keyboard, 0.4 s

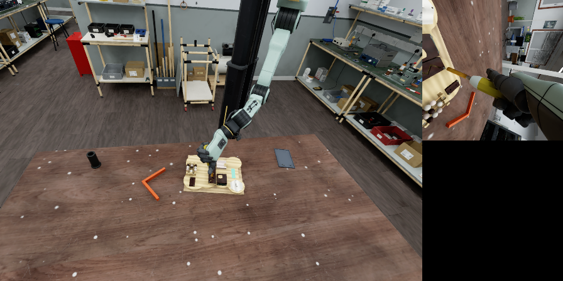R -13 642 579, -82 56 14, -9 12 -99, 0, tips 80 114 95, 28 41 84, 7 39 70, -16 37 60. Base. Camera 1592, 6 68 73, 100 -9 0

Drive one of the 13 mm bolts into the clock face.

> d73 f22 w45 i1 e5 l15
